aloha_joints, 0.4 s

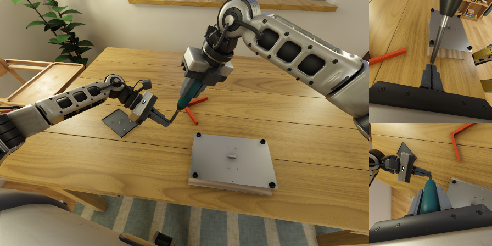R joints 79 4 -72 78 -95 81 36, 453 118 257, -2 42 -91, 56 -75 -35, 31. L joints 35 54 -47 85 -67 66 -81, 447 202 101, 4 -78 -62, -100 -6 0, 2. Torso joints 435. Base. Head 18 50. Camera 113 24 544, 61 20 -77, 31 -95 0
[0.603, 0.935, -0.825, 1.484, -1.174, 1.147, -1.410, 0.02, 1.382, 0.075, -1.253, 1.365, -1.660, 1.421, 0.628, 0.28, 0.435, 0.000, 0.000, 0.000, 0.312, 0.873]

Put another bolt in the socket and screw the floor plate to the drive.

[0.602, 0.936, -0.825, 1.485, -1.174, 1.146, -1.410, 0.00, 1.377, 0.076, -1.251, 1.360, -1.660, 1.417, 0.691, 0.19, 0.435, 0.000, 0.000, 0.000, 0.311, 0.872]
